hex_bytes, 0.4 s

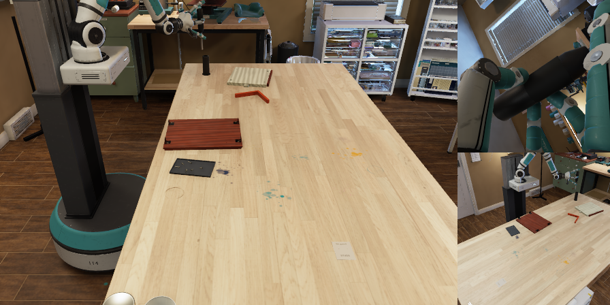R -159 427 2112, 65 0 76, -76 -1 65, 31, tips 0 -23 145, 95 -31 143, 14 19 145, -14 20 145, -90 -29 145. Base. Camera 1505, 0 52 86, 100 0 0

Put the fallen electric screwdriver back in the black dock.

85180298580E8047EBE5E8008008008008008008008008007F17F2804800800800800800800
